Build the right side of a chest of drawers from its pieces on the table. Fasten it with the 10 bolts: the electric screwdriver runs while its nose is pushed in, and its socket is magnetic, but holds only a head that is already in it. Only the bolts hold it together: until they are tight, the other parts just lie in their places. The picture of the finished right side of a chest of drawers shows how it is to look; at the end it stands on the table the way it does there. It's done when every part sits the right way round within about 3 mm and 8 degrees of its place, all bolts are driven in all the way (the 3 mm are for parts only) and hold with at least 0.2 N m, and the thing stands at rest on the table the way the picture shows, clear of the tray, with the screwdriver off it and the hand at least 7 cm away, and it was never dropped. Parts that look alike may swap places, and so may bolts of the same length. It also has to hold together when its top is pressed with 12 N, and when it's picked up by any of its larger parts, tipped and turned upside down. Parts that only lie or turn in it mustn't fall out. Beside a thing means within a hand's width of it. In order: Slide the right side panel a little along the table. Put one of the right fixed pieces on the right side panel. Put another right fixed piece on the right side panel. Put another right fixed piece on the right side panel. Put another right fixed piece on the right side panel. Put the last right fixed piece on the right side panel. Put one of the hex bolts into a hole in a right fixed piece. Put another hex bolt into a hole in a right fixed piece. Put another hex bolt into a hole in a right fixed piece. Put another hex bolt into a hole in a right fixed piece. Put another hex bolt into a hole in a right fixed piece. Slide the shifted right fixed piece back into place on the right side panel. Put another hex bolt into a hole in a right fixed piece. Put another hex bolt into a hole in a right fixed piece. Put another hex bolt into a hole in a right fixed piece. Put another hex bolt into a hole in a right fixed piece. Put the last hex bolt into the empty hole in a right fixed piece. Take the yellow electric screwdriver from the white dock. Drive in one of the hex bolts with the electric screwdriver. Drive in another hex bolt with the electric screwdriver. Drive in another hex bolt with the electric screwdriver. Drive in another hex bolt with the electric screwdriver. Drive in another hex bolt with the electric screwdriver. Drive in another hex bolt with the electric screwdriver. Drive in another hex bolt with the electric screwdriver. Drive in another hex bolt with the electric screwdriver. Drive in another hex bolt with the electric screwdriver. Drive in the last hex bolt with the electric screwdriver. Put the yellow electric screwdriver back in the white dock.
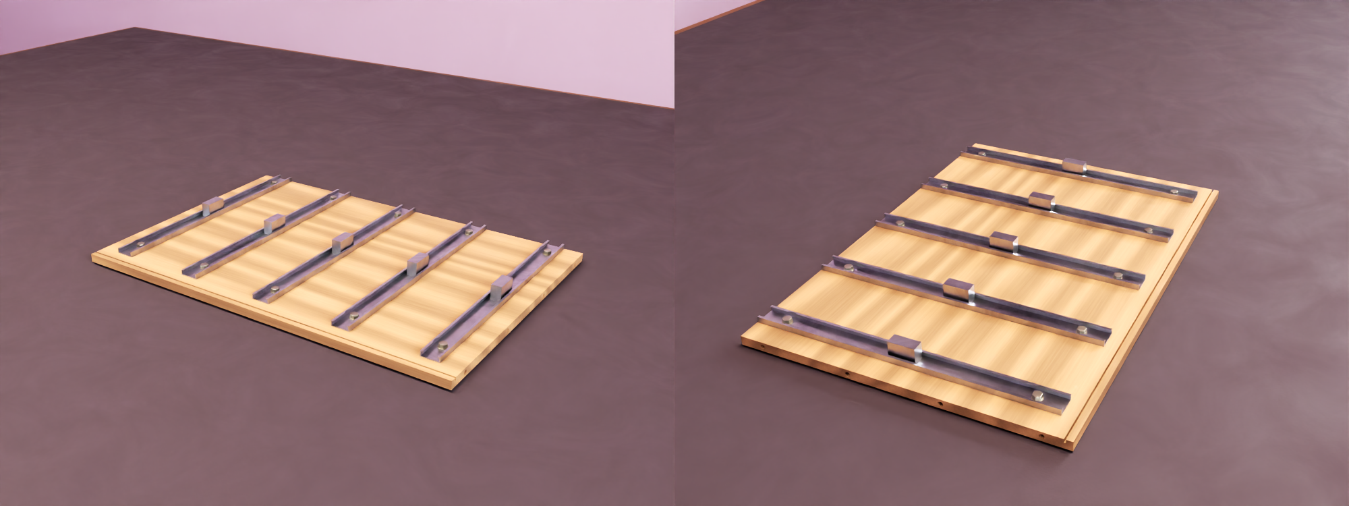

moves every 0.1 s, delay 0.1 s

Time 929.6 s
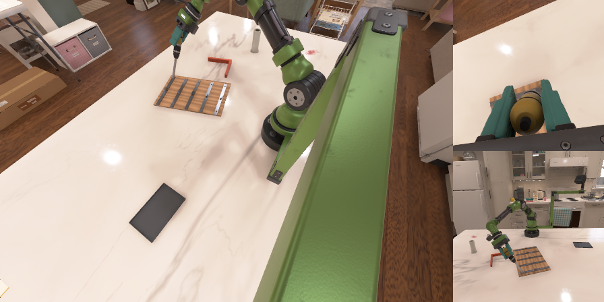C560 R442598446434570473524553581033e514536395

R503497504498500501500
R499493497501499499500
R495490486504497497500
R491488475507495496500
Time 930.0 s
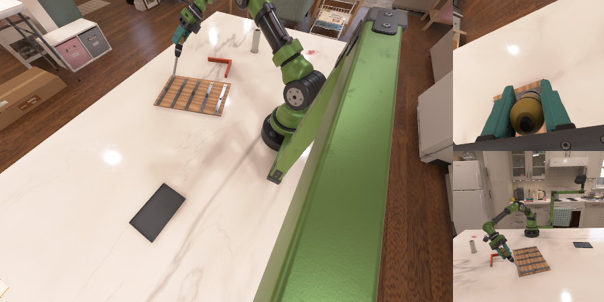C560 R443597447433568470522557579033e515538397

R486487464510494495500
R485488456512493493500
R484488451513493493500
R485488451513493493500
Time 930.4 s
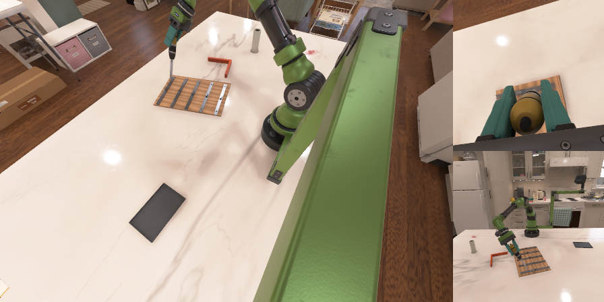C560 R438593433441576475519543588033e513527385

R486491452512494494500
R486494452512494494500
R487496452513494494500
R488497452513494494500
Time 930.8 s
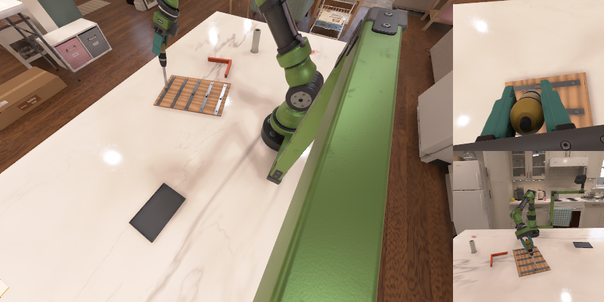C560 R432589412450585486514524596033e512518367

R488498456512495494500
R488499460510496495500
R491500470507497497500
R495501480505498499500
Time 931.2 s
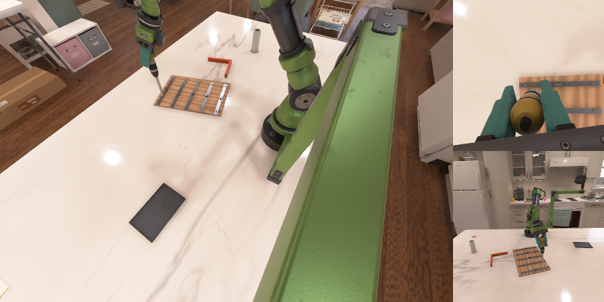C560 R427588393458591498507506600033e513514353

R498501490
R499500496501499499500
hold
hold
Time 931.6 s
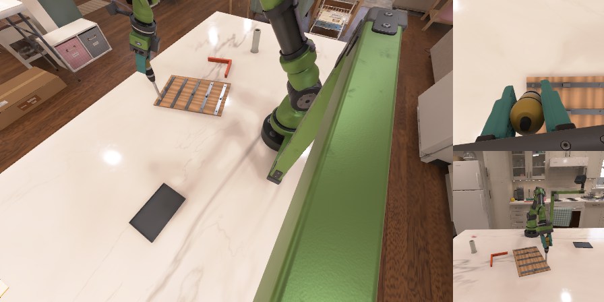C560 R425589388459591502505501600033e513514350

hold
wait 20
R497501500
R494502500
R492504500
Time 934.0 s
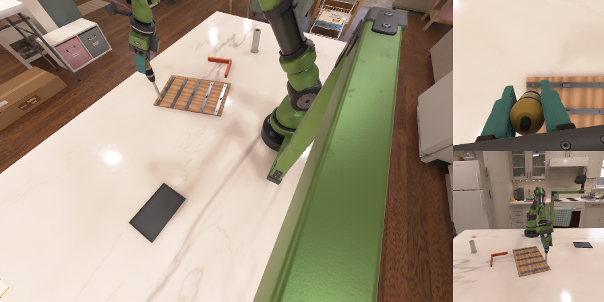C560 R424589388460592501505501600033e511515350

R492505500
R495505500
R498504500
R500504500
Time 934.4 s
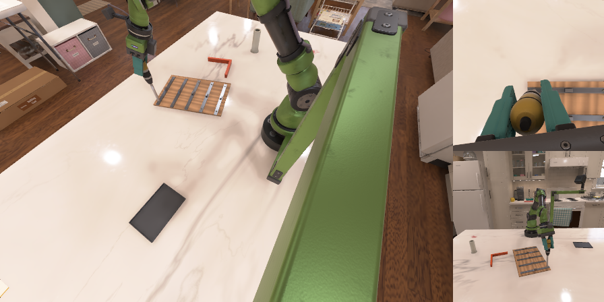C560 R422591388460592501505501600033e509516350

R501504500
R501503500
R500504500
R500506500
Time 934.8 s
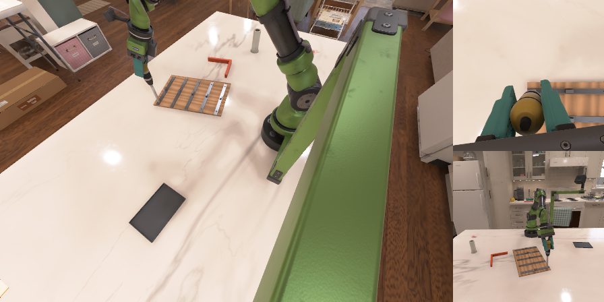C560 R422593388459591501505501600033e509516350

R500508500
R501508500
R501507500
R500506500
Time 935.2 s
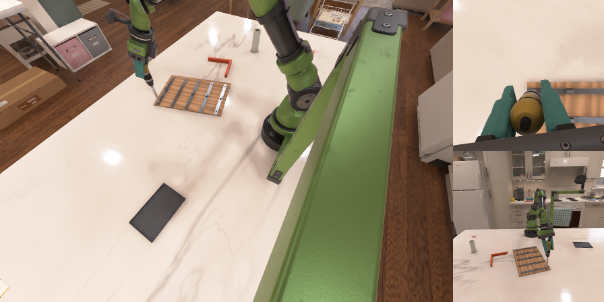C560 R422594388459591501505501600033e509517350

hold
hold
R501506500
hold
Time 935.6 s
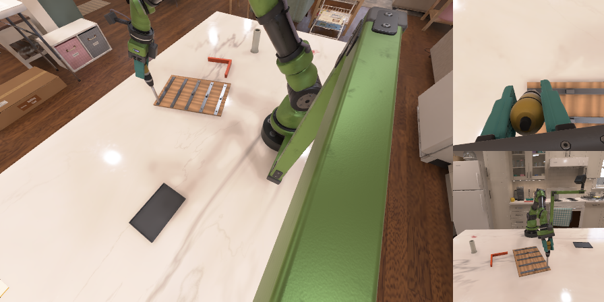C560 R422594388460592501505501600033e508517350

R501506500
hold
R500506500
hold
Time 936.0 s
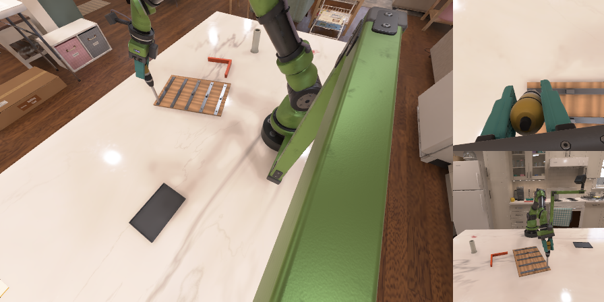C560 R422594388459591501505501600033e509517350

hold
hold
hold
hold
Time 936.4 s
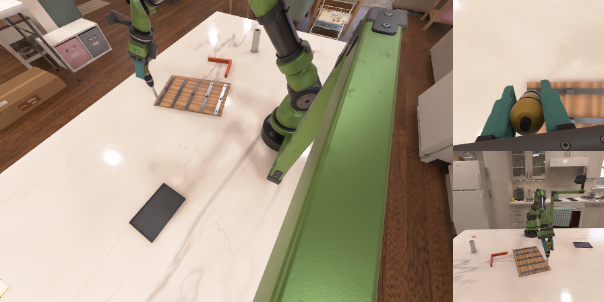C560 R422594388460591501505501600033e508517350

hold
hold
hold
hold
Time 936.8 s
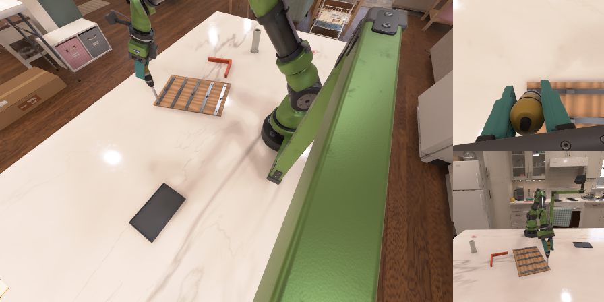C560 R422594388460591501505501600033e508517350

hold
hold
hold
hold
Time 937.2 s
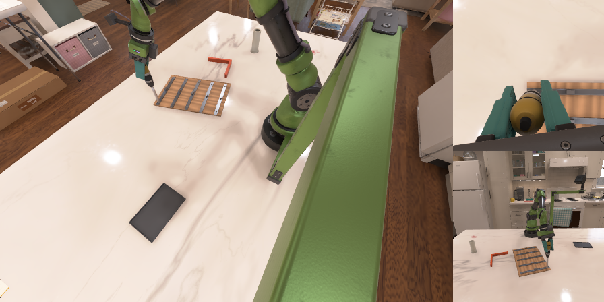C560 R422595388460591501505501600033e508517350

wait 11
R501504500
R500502500
R500501501499500500500
R501501503497500501500
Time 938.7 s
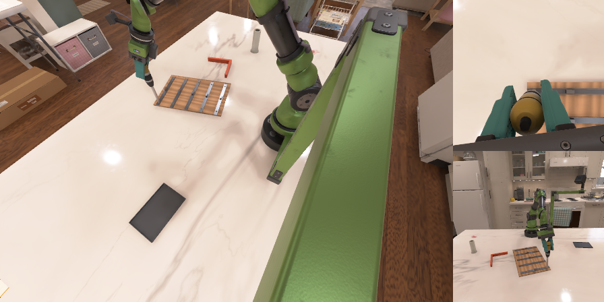C560 R422594388460592501505501600033e508517351

R502500506495500502500
R502501508493500502500
R503501510492500503500
R504502511491501503500
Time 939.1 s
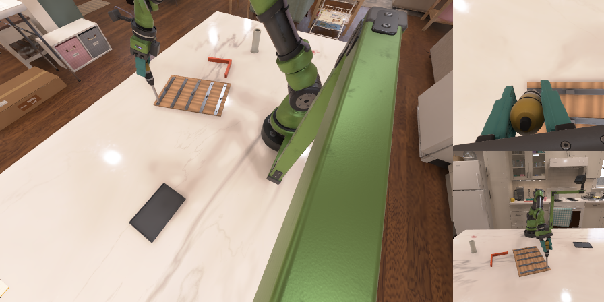C560 R422594391457590494505509599033e509517356

R503502512490501503500
R503503512490500503500
R503503512490500504500
R503503511491500504500
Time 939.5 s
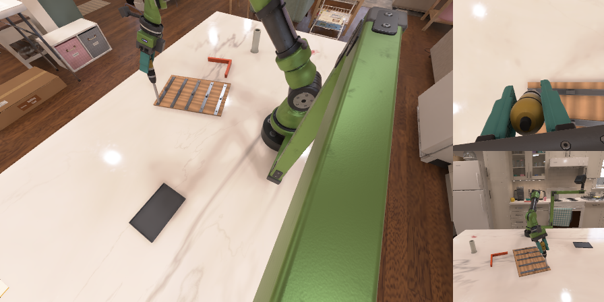C560 R424594395454587482505522597033e509518362

R503503511491500504500
R503504511490500504500
R503505511490500504500
R503505510491500503500
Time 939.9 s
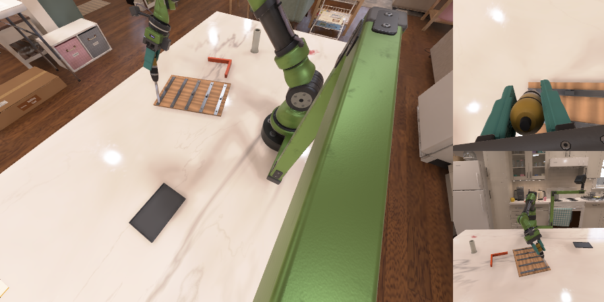C560 R426596400450581470503536593033e509521370

R503505510491501503500
R503506510490501503500
R502505509490500504500
R502504509492500503500
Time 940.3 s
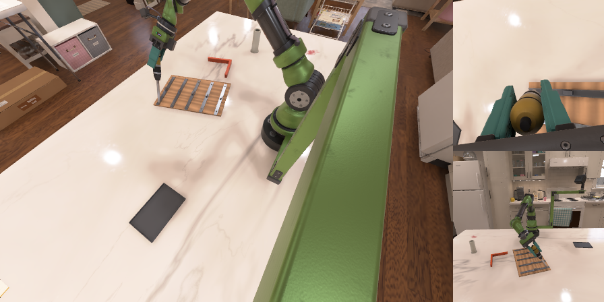C560 R427598405446574459502549587033e509526377

R502502508494500503500
R503498507496500502500
R504494505
R506491500503500499500
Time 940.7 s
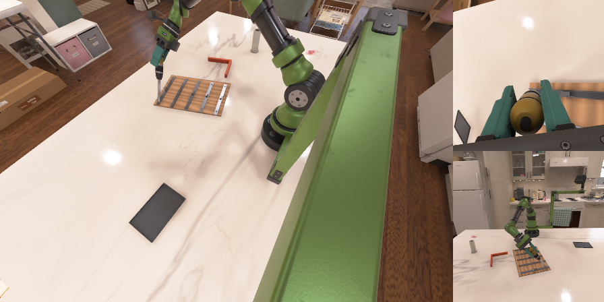C560 R428599408444567452499557582033e509530383

R507489494507500498500
R508486486511499497500
R510485482513499496500
R511486479514499496500
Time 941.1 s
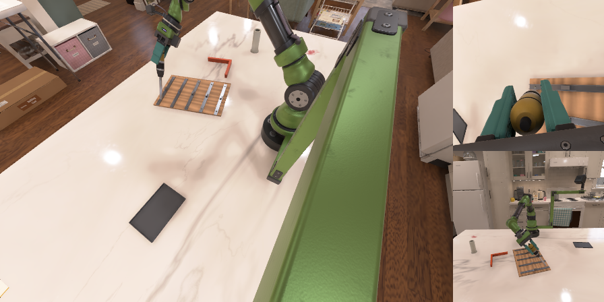C560 R432594405446574460500547588033e513520374

R512489478514500495500
R511492477515500495500
R511495477515500495500
R510497478515500494500
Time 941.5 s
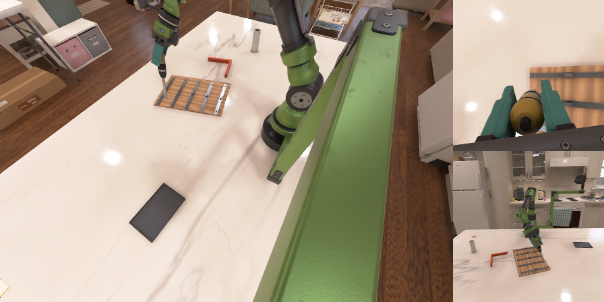C560 R436590397451583476503529596033e518513363

R510498479514501494500
R509499481512501496500
R508500483510500497500
R505501488508500497500
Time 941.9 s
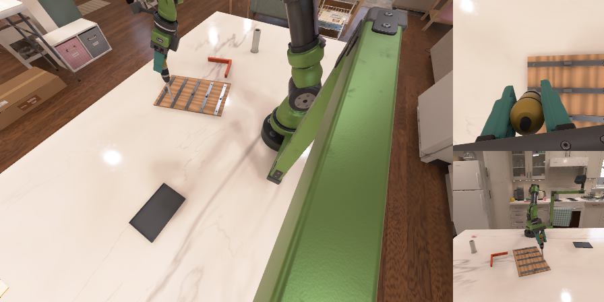C560 R440589388457590494505509599033e525507352

R503500493505501498500
R501499497
hold
R500500500
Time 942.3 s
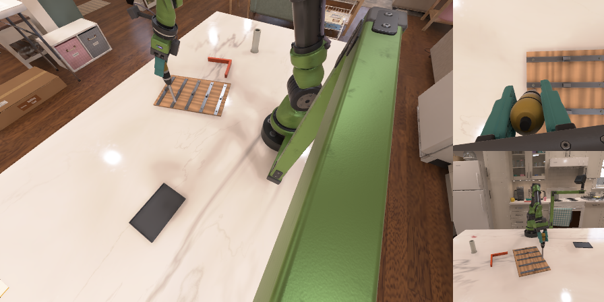C560 R441589384459591502506501600033e527506349

hold
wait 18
R498501500
R495502500
R492503500
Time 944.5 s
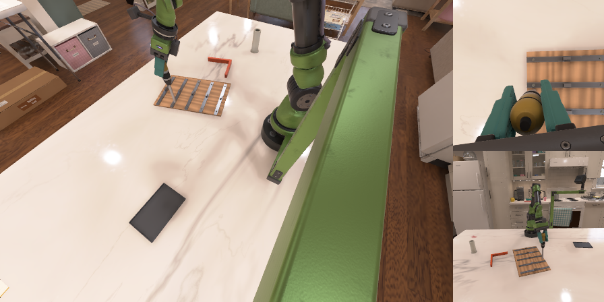C560 R441590384459591502506501600033e526506349

R491504500
R494505500
R498504500
R500503500
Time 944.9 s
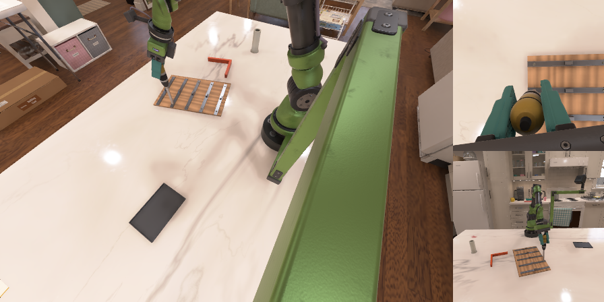C560 R438592384459591502506501600033e523507349

R500503500
R500503500
R500503500
R500505500
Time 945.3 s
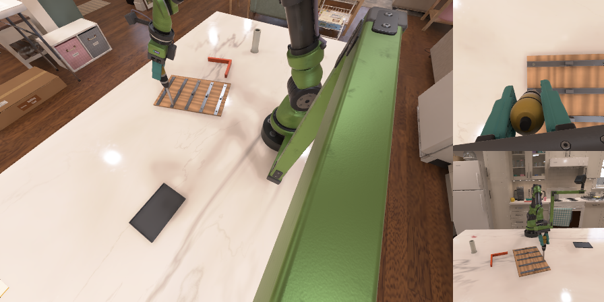C560 R438593384459591502506501600033e523508349

R501507499
R500507499
R500507499
hold
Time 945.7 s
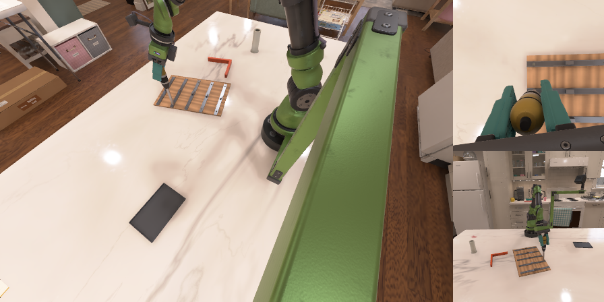C560 R438594384459591502506501600033e522508349

hold
R500506500
hold
R500507500
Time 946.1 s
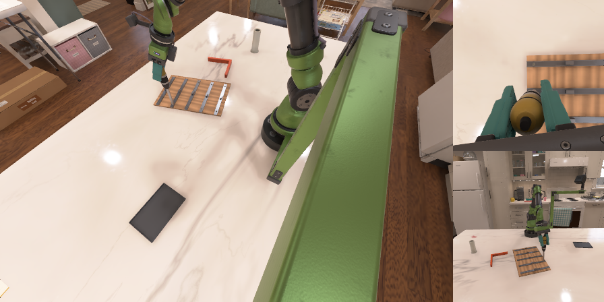C560 R438594384459591502506501600033e522508350

hold
R501507499
hold
hold
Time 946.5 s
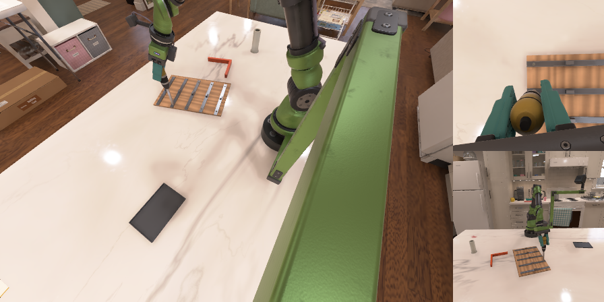C560 R438594384459591502506501600033e522508350

hold
hold
hold
hold
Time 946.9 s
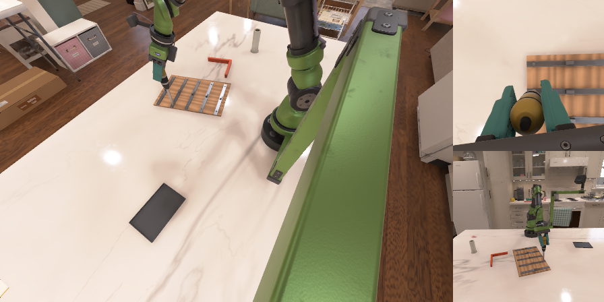C560 R438594384459591502506501600033e522508350

hold
hold
R500505500500500499500
hold
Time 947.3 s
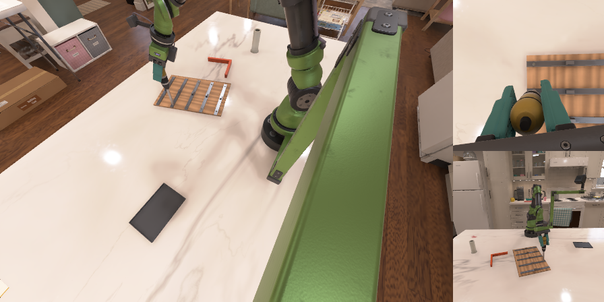C560 R438595384459591502506501600033e522508350

R501505500
hold
hold
R501506500500500500500
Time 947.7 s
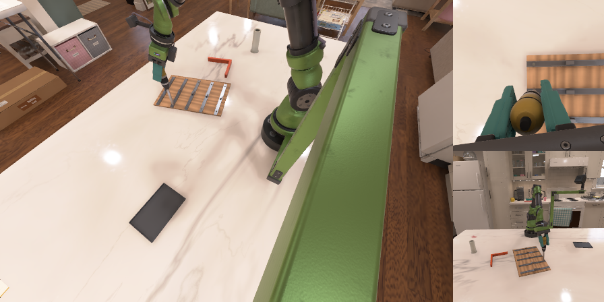C560 R438595384460591502505501600032e522508350

R501505500
hold
hold
hold
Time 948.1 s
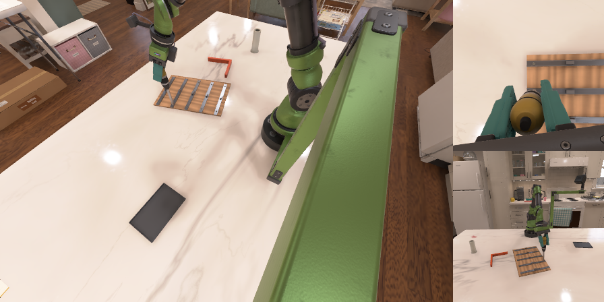C560 R438595384460591502505501600033e522508350

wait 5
R500504500
R500503500
R501502500
R501501501
R501500502498500500500
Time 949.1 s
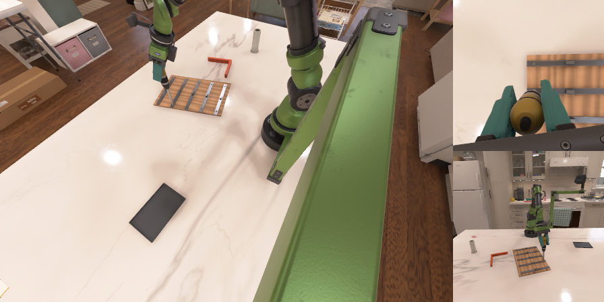C560 R438594384460591501505501600033e522508350

R501500505496500501500
R503501507494500502500
R503502509493500503500
R503502511492500503500
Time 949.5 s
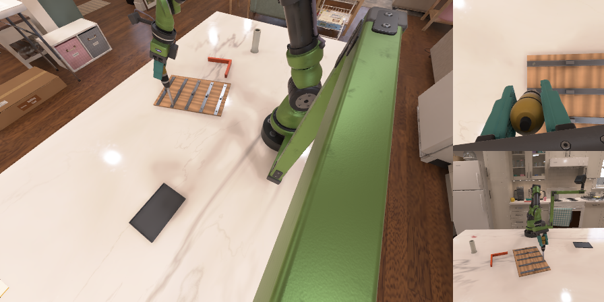C560 R439594386458591496505506600033e523508352

R503502512491501503500
R504503512490501503500
R504504512490500504500
R504504511491500504500
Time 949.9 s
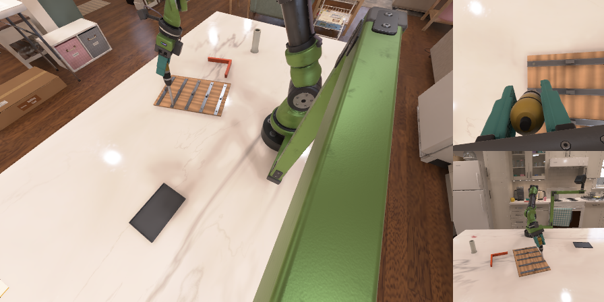C560 R440594391454588485505520598033e522509358

R504504511491500503500
R504505511490500503500
R505505511490500504500
R505505510490500503500
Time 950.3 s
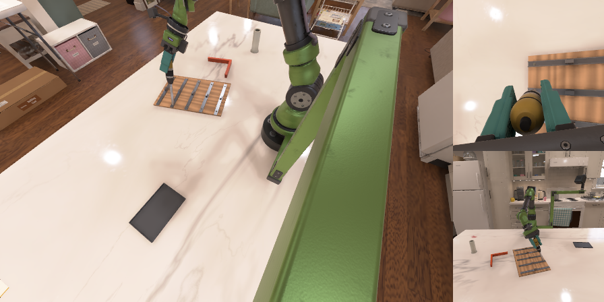C560 R442595396450582472503534594033e520512365

R504506510491500503500
R504506510490500503500
R504507510490500503500
R503506509491500502500
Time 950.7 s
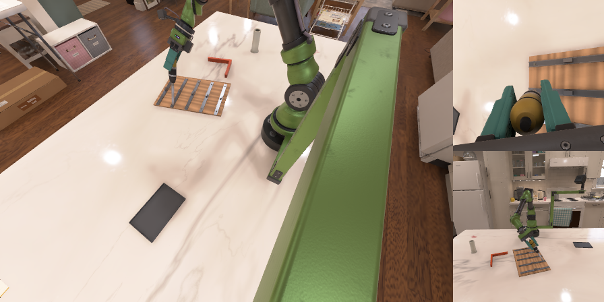C560 R444598401445573460501549587033e519517375

R503504508493500502500
R503500507495500501500
R503496506497500500500
R504492503501499499500
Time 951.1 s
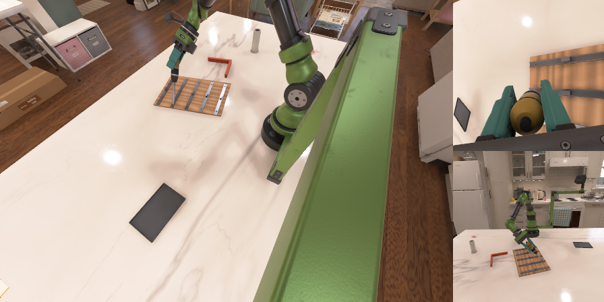C560 R445599405443567453500557582033e518519379

R505490498505499499500
R507488492508499498500
R509487486511500497500
R510487482513500496500
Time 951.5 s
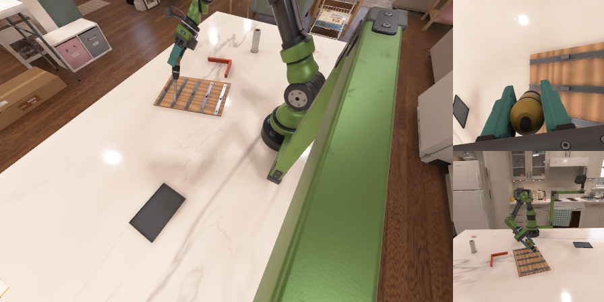C560 R448595403445572458500550587033e522513372

R510489479514499496500
R511491478515499495500
R511493477515500494500
R510494477515500494500
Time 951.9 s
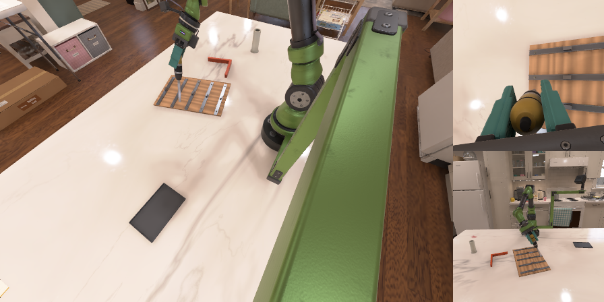C560 R452591395449582473502532595033e529507362

R509496477514500495500
R508498478513501495500
R508499481512501495500
R507499485509501496500
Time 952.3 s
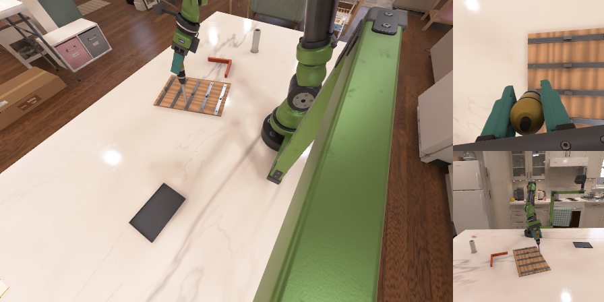C560 R456589384457590494505509599033e540502350

R504500490506500498500
R502500494503500499500
hold
hold
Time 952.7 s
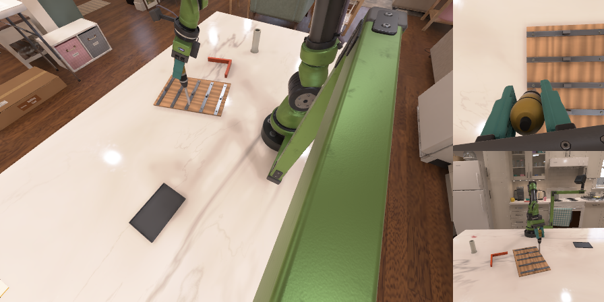C560 R457589380460591502505501600033e543501349

hold
hold
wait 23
R497501500
R494503500
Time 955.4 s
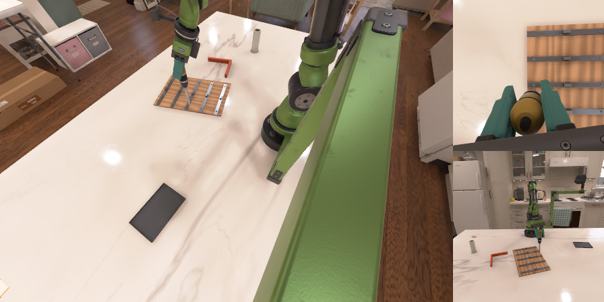C560 R457589380460591501505501600033e542501349

R491504500
R491505501
R494504501
R498503501
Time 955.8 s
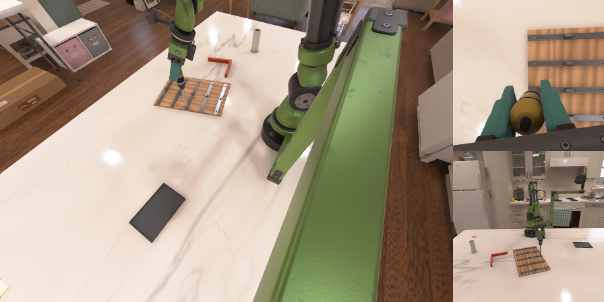C560 R454592381460592501505501600033e539502349

R500502500
R501503500
R501503500
R501505500
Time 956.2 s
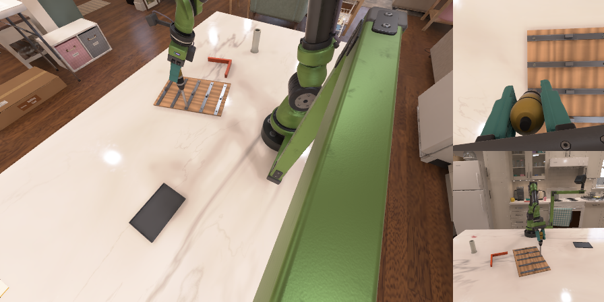C560 R454592381460591501505501600033e538502350

R501507500
R501508500
R501508500
R501507499
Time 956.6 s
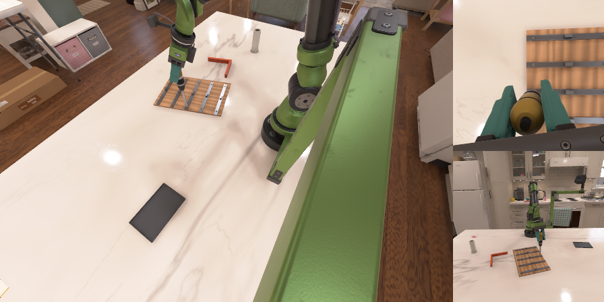C560 R454593381459591502505500600033e537503350

R500508498
hold
R499508499500500501500
R500508499
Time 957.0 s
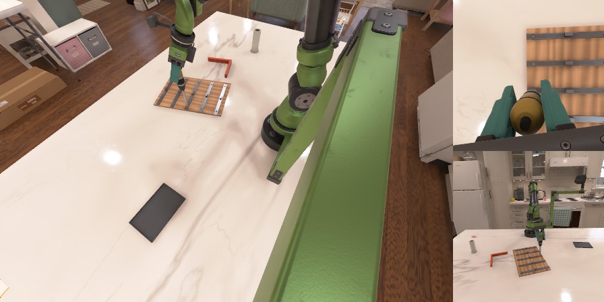C560 R454594381461592501505501600033e537503350

hold
R500506500
R500506499
hold
